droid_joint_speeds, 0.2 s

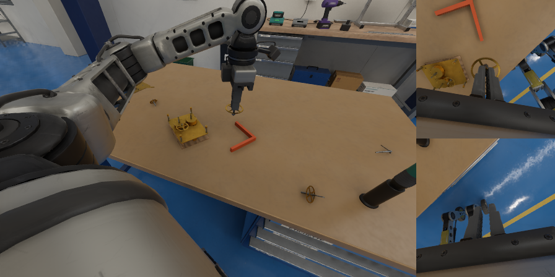R joints 97 72 -83 110 97 -102 44, 391 -335 237, 0 1 -100, -9 -100 -1, 14. L joints 83 53 -67 101 89 -108 3, 443 262 236, 0 0 -100, -70 -72 0, 4. Torso joints 375. Base. Head 42 45. Camera 100 55 490, 52 48 -71, 67 -74 0

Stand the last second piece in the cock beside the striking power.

[-0.03, -0.31, 0.01, -0.16, -0.02, 0.02, -0.04, 0.88, -0.06, 0.32, 0.07, 0.19, 0.05, 0.02, 0.06, 1.00, 0.001, 0.000, 0.000, -0.12, 0.00, 0.00]
